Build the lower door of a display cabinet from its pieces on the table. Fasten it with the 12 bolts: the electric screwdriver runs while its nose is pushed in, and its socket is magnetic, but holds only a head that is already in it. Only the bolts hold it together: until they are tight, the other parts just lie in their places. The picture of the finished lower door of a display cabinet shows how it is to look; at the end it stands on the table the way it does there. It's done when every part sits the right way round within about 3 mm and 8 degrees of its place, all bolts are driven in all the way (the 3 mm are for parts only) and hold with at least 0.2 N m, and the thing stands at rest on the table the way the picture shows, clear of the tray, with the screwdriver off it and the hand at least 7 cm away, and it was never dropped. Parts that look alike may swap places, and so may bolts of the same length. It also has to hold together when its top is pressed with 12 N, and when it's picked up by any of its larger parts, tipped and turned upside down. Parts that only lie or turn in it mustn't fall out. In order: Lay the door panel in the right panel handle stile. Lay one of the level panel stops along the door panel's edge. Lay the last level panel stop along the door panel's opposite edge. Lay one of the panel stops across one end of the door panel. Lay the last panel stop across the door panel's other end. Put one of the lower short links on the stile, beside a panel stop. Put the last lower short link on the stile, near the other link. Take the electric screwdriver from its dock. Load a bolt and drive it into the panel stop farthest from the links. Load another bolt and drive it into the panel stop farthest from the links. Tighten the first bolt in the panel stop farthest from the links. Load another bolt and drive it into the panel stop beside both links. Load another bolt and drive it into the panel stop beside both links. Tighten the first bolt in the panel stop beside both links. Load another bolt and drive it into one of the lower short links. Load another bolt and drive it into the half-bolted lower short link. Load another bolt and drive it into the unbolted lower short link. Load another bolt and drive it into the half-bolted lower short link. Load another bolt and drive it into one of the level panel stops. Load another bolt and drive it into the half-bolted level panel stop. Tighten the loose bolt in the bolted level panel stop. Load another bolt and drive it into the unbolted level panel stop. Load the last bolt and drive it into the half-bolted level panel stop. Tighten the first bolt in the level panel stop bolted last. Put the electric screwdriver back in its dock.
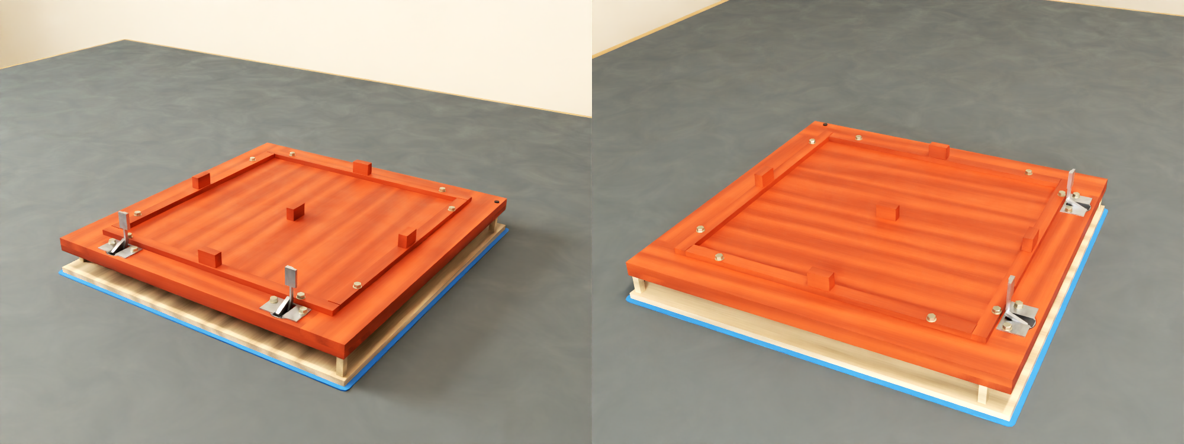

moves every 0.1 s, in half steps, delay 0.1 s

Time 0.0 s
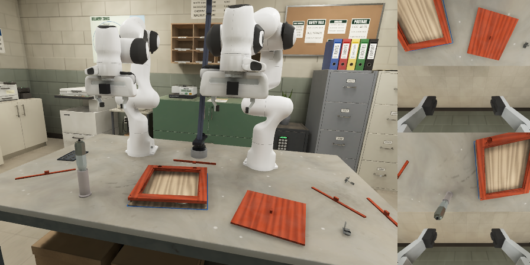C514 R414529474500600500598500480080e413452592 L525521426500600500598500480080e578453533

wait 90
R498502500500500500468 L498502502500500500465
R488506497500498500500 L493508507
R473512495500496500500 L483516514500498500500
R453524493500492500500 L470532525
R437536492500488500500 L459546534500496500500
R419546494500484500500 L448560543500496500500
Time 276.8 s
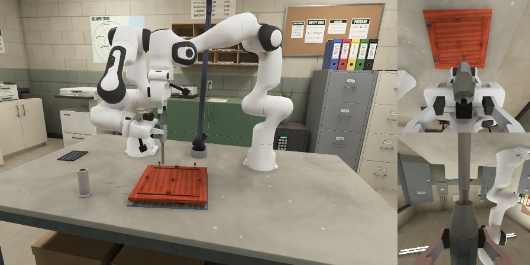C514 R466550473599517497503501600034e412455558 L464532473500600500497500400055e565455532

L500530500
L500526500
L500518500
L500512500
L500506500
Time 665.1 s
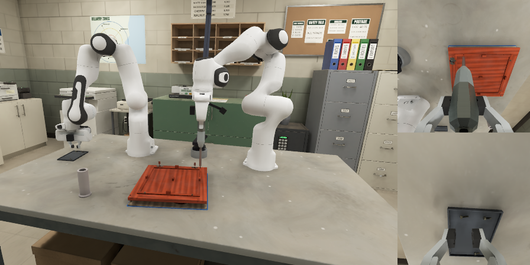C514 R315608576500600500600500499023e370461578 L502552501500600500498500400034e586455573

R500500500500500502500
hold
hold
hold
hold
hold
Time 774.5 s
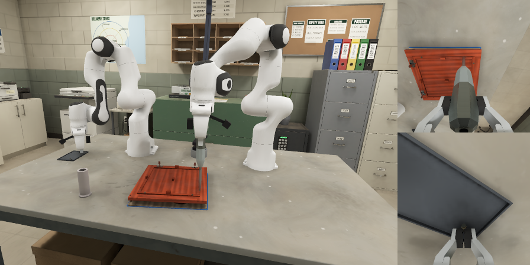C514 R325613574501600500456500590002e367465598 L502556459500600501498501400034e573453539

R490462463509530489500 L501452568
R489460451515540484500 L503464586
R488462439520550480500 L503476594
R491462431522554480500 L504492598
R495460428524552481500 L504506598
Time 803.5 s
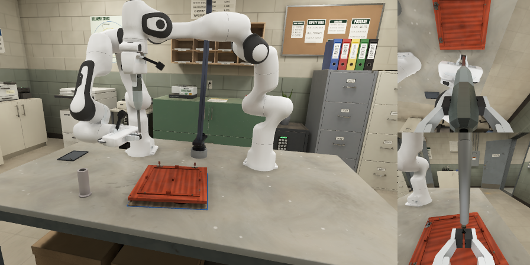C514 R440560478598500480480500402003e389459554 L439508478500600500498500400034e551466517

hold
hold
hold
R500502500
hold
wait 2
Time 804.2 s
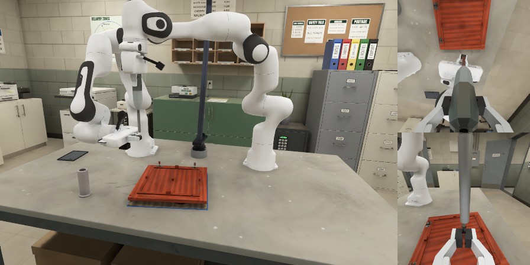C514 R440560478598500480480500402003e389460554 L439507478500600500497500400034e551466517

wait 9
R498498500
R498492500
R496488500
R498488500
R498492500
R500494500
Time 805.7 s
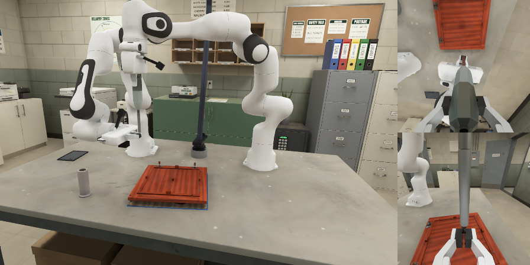C514 R440558478598500480480500402003e391458555 L439507478500600500498500400034e551466517

R500494500
hold
R500496500
R500496498
R500494498
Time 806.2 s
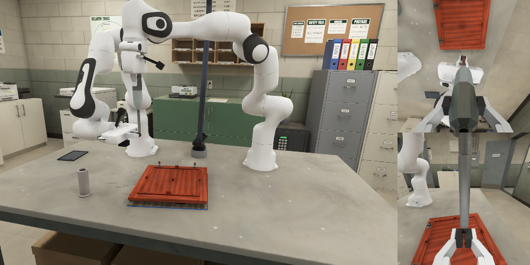C514 R439557478598500480480500402003e392458556 L438507478500600500498500400034e551466517

hold
hold
hold
R500498500
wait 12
L500502500500508500500
L500502500500532500500
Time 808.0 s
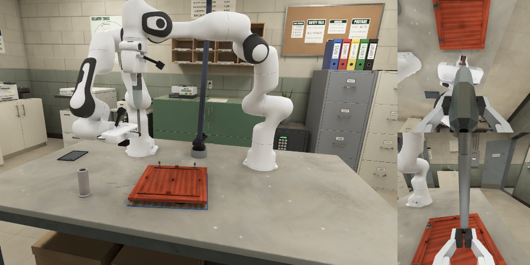C514 R439557478598500480480500402003e392458556 L438507478500600500497500400034e551466517

L500502502500556500500
L500502502500574500500
L500502502500560500500
L500502498500494500500
L500502498500432500500
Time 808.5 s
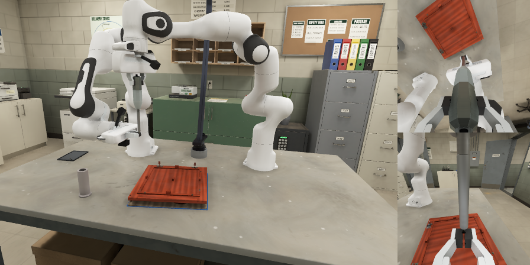C514 R439557478598500480480500402003e392458556 L438507478500600500453500412034e552466516

L500502498500400500500
L500502498500394500500
L500502498500402500500
L500502498500432500500
L500500500500496500500
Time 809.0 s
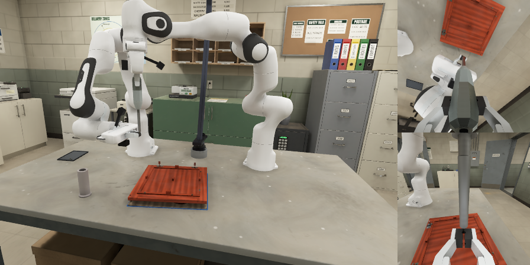C514 R439557478598500480480500402003e392458556 L439507478500600500537500407034e551465518

L500500502500550500500
L500500502500568500500
L500502500500558500500
L500502500500532500500
hold
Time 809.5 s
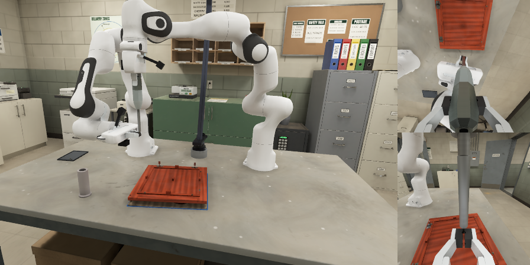C514 R439557478598500480480500402003e392458556 L438507478500600500499500400034e551465518

hold
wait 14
R500502500
R500506500
R500512500
R500516502
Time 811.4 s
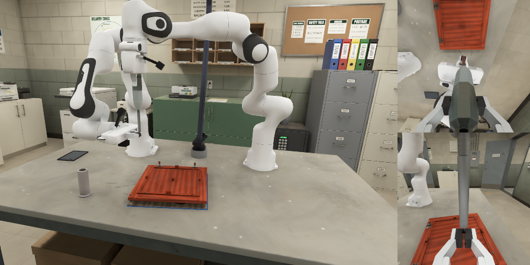C514 R439557478598500480480500402003e391458556 L438507478500600500498500400034e551465517

R500514502
R500510500
hold
R500504500
hold
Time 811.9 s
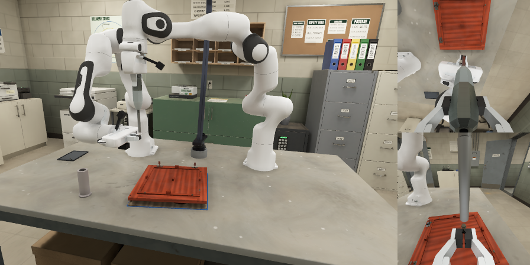C514 R439560478598500480480500402003e389460554 L438507478500600500498500400034e551465517

hold
hold
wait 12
R500498500
R500492500
R500488500
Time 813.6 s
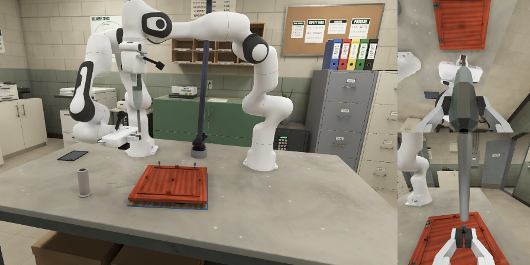C514 R439560478598500480480500402003e388460554 L438507478500600500498500400034e551465517

R500488500
R500490500
R500492500
R500494500
R500494500
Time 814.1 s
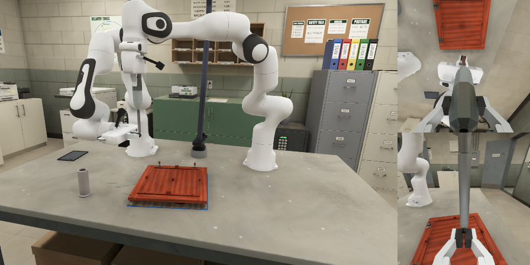C514 R440558478598500480480500402003e391458556 L438507478500600500498500400034e551465517

hold
R500496498
R500496500
R500496500
hold
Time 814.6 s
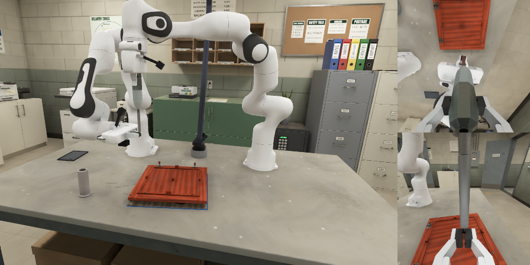C514 R440557478598500480480500402003e392458556 L438507478500600500498500400034e551465518

hold
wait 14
L500502500500506500500
L500502500500528500500
L500502500500552500500
L500502502500570500500e507504485
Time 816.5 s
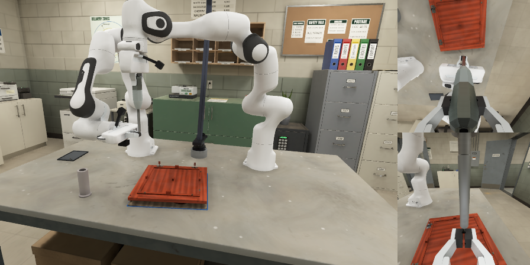C514 R440557478598500480480500402003e392458556 L438507478500600500484500401034e551465517

L500502502500568500500
L502502500502510500500
L500502498500442500500
L500502498500404500500
L500502498500394500500
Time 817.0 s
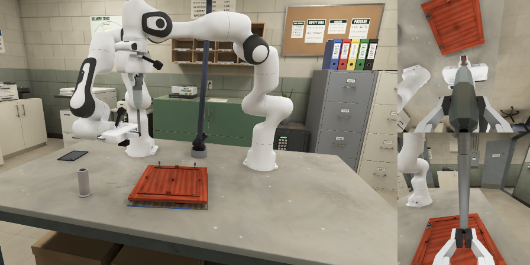C514 R440557478598500480480500402003e392458556 L438507478500600500480500402034e552466516

L500500498500400500500
L500502498500422500500
L500502500500484500500
L500502500500542500500
L500502502500568500500
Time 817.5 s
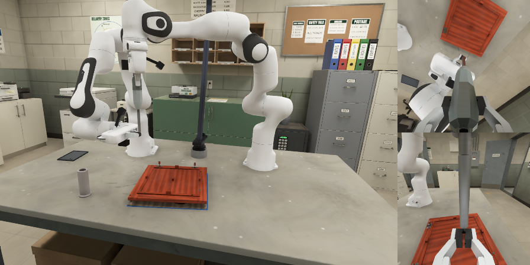C514 R439557478598500480480500402003e392458556 L439507478500600500534500406034e551465518

L500502502500564500500
L500502500500540500500
hold
hold
hold
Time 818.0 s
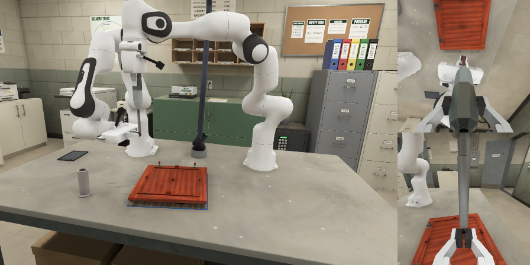C514 R439557478598500480480500402003e392458556 L439507478500600500498500400034e551466517

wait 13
R500502500
R500508500
R500514500
R500516500e475510490 L500496500
R500514500
R500508500
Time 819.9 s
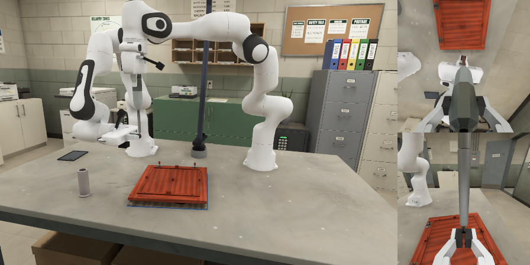C514 R440559478598500480480500402003e389459554 L439508478500600500498500400034e551466517

hold
R500502500
hold
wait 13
R500498500
R500492500
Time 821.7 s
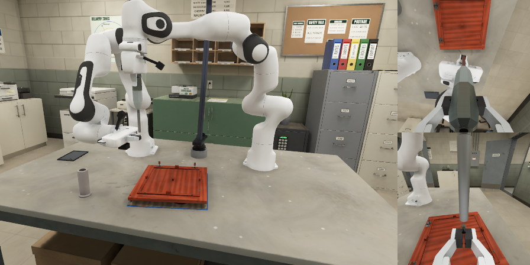C514 R440560478598500480480500402003e388460554 L438507478500600500498500400034e551466517

R498488500
R498488500
R500490500
R500492500
R500494500
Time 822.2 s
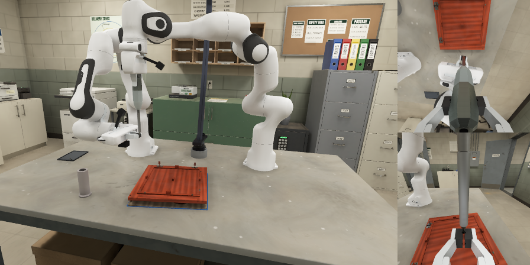C514 R439558478598500480480500402003e390458556 L438507478500600500498500400034e551466517

R500496500
R500496500
R500496500
R500496500
hold
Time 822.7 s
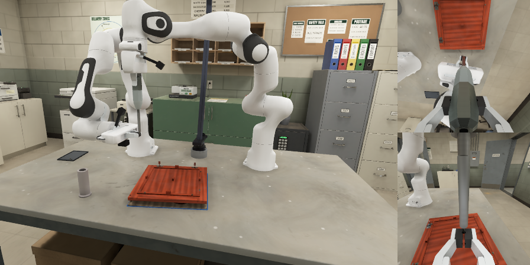C514 R439557478598500480480500402003e391458556 L438507478500600500498500400034e551466517

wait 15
L500502500500504500500
L500502500500526500500
L500502502500550500500
L500502502500570500500
L500502502500572500500
